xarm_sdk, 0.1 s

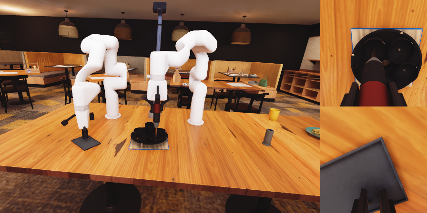R 442 -354 39, 0 0 -100, -85 -52 0, 15. L 434 56 223, -4 1 -100, 11 -99 -1, 37. Camera 1243 126 488, -95 -6 -30, -8 100 4
right.set_servo_cartesian([441.8, -353.7, 39.4, 180.0, 0.3, -58.4])
right.set_gripper_position(148)
left.set_servo_cartesian([434.5, 55.6, 222.9, -179.2, 2.3, 6.6])
left.set_gripper_position(350)

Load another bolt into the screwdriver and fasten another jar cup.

left.set_servo_cartesian([433.2, 56.5, 217.4, -178.9, 2.4, 6.6])
left.set_gripper_position(0)
